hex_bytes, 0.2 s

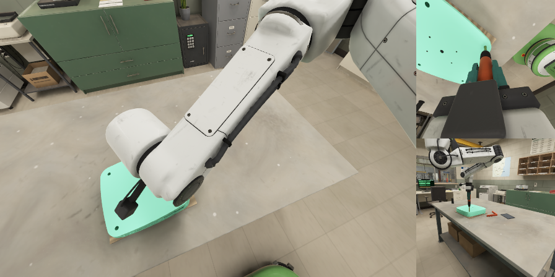R -93 395 109, -1 100 -1, 94 0 -35, 30. Base. Head -20 56. Camera 1369, 0 83 56, 100 0 0

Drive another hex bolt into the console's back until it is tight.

80F7F6801800800800FC8800800800800800
